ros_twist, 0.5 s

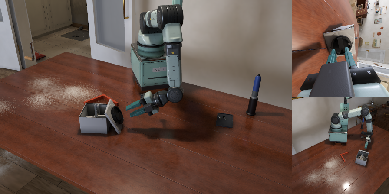R 202 377 94, 85 -27 -46, 43 -14 89, 29. Camera 419 1519 820, -21 -85 -49, -97 24 1

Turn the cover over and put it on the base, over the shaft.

twist: {linear: {x: 0.081, y: -0.031, z: -0.037}, angular: {x: 0.00, y: 0.02, z: -0.02}}
gripper: {position: 0.029}
